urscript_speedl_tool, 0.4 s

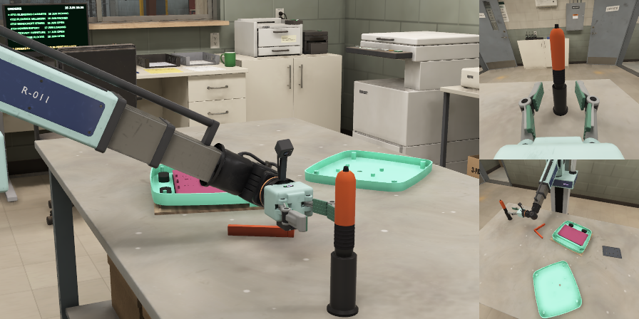R 123 348 1043, 40 0 -92, -92 0 -40, 57. Base. Camera 473, 0 23 97, 100 1 0

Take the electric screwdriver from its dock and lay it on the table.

speedl(in_tool([-0.001, -0.001, 0.097, 0.00, 0.00, 0.00]), a=5)
rq_move(102)
set_base([0.000, 0.000, 0.000])
